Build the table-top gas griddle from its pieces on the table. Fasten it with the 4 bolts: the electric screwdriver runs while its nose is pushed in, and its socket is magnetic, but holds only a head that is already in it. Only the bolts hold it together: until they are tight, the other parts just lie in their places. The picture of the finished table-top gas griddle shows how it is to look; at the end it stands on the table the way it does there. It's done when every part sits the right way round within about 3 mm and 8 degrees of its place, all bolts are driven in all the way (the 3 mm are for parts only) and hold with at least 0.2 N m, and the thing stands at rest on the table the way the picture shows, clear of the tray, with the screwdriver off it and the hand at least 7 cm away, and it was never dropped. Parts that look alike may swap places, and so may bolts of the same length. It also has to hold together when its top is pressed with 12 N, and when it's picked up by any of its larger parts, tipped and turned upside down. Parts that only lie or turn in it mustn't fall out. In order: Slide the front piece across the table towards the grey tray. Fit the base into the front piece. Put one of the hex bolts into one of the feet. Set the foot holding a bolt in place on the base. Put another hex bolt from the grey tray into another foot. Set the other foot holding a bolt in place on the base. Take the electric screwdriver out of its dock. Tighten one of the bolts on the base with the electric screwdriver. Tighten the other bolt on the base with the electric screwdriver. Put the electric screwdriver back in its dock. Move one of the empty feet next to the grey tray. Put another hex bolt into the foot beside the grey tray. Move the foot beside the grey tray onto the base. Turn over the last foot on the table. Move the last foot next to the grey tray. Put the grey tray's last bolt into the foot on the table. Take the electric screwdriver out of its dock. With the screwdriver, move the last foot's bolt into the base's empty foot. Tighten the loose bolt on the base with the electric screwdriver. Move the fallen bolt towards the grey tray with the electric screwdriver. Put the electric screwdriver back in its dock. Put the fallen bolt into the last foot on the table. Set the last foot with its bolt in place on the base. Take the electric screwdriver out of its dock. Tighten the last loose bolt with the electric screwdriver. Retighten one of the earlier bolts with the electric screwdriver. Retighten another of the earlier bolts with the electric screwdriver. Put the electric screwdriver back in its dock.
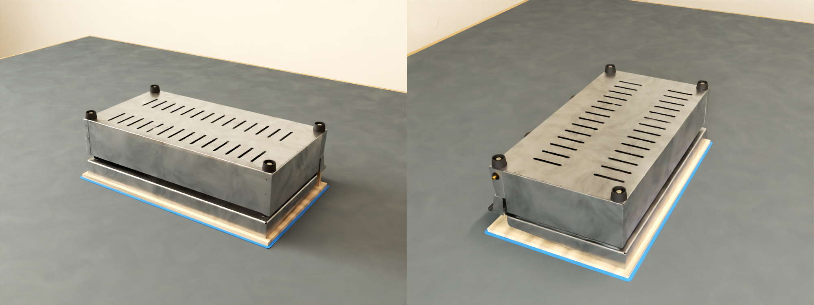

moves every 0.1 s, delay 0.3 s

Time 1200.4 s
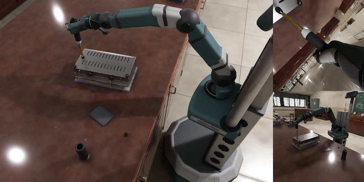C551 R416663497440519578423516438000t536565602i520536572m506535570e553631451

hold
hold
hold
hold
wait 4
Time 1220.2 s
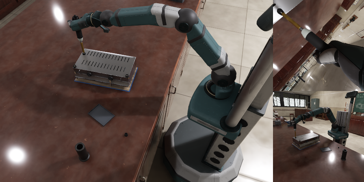C551 R417664506444519581421516441000t536565602i519536572m506535570e552633455

R502499509499501499500
R502499510500501500500
R501499510500501500500
R501499510499501500500
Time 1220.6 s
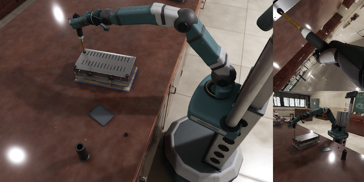C551 R417664510446520582420516443000t536565602i520536572m506535570e551634456

R501499509499501500500
R501499506m500509483
hold
hold
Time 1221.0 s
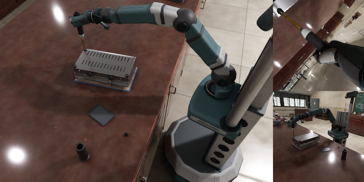C551 R418664514448519583418516445000t536565602i520536572m506535570e551635457

hold
hold
hold
hold
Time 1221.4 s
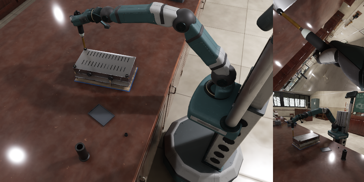C551 R418664515448519583418516445000t536565602i520536572m505535570e550635458

Ri503507482
hold
hold
hold
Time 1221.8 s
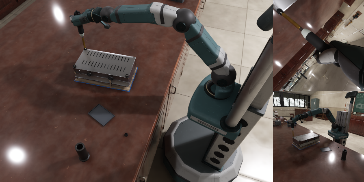C551 R418664515448519583418516445000t536565602i520536572m505535570e550635458

hold
hold
hold
hold
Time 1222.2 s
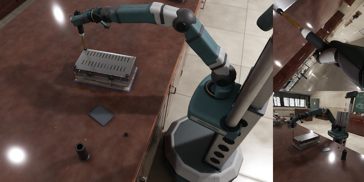C551 R418664515448519583418516445000t536565602i520536572m505535570e550635458

Ri502507482
hold
hold
hold
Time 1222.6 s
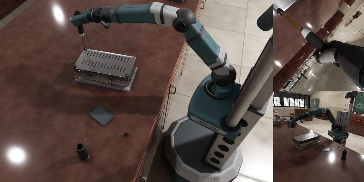C551 R418664515448519583418516445000t536565602i520536572m505535570e550635458

hold
hold
hold
hold
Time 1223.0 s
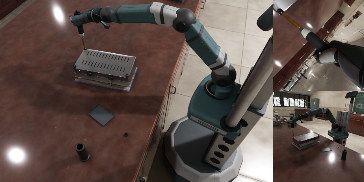C551 R418664515448519583418516445000t536565602i520536572m505535570e550635458

hold
Rm501510483
hold
hold
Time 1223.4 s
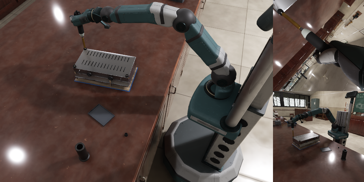C551 R418664515448519583418516445000t536565602i520536572m505535570e550635458

Ri501508482
hold
hold
hold
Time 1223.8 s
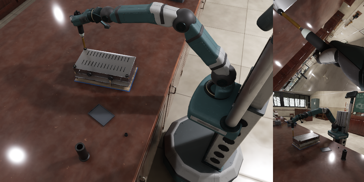C551 R418664515448519583418516445000t536565602i520536572m506535570e550635458

hold
hold
hold
hold
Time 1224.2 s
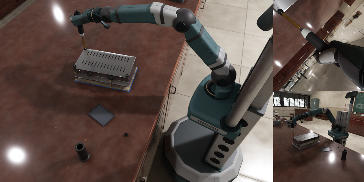C551 R418664515448519583418516445000t536565602i519536572m506535570e550635458

Ri502507482
hold
hold
hold
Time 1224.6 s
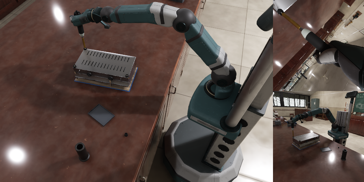C551 R418664515448519583418516445000t536565602i519536572m506535570e550635458

hold
hold
hold
hold
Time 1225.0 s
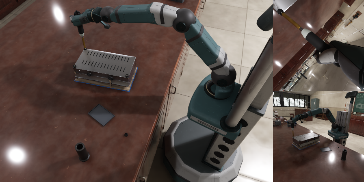C551 R418664515448519583418516445000t536565602i520536572m506535570e550635458

hold
hold
hold
hold
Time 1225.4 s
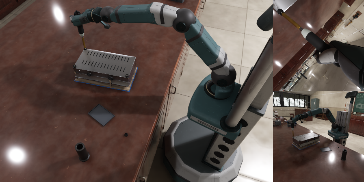C551 R418664515448519583418516445000t536565602i520536572m506535570e550635458

hold
Rm500509483
hold
hold
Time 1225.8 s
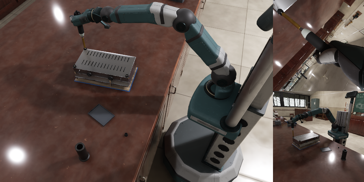C551 R418664515448519583418516445000t536565602i520536572m506535570e550635458

hold
Ri503507482
hold
hold
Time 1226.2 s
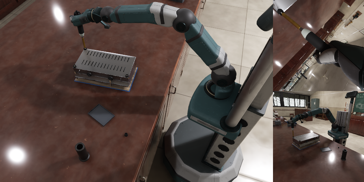C551 R418664515448519583418516445000t536565602i520536572m505535570e550635458

hold
hold
hold
hold
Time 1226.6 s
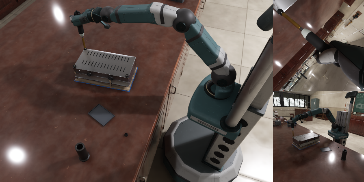C551 R418664515448519583418516445000t536565602i520536572m505535570e550635458

hold
Ri502508482
hold
hold
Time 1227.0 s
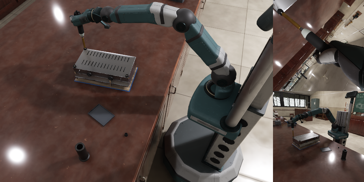C551 R418664515448519583418516445000t536565602i520536572m505535570e550635458

hold
hold
hold
hold
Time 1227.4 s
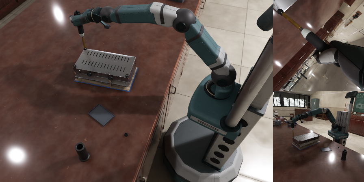C551 R418664515448519583418516445000t536565602i520536572m505535570e550635458

hold
hold
hold
hold
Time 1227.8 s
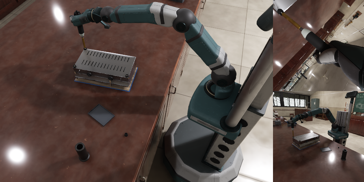C551 R418664515448519583418516445000t536565602i520536572m505535570e550635458

hold
Rm501510483
hold
hold
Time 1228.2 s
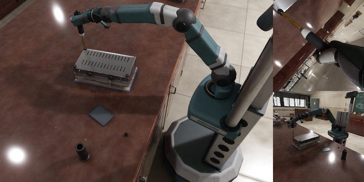C551 R418664515448519583418516445000t536565602i520536572m505535570e550635458

Ri501508482
hold
hold
hold
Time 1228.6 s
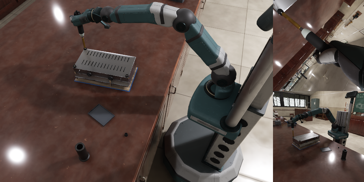C551 R418664515448519583418516445000t536565602i520536572m506535570e550635458

hold
hold
hold
Ri502507482
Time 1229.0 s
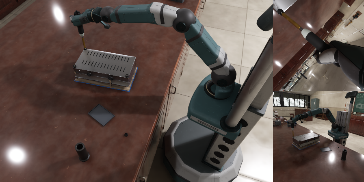C551 R418664515448519583418516445000t536565602i519536572m506535570e550635458

hold
hold
hold
hold
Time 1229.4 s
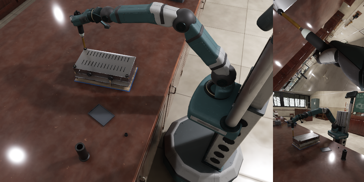C551 R418664515448519583418516445000t536565602i519536572m506535570e550635458

hold
hold
hold
hold
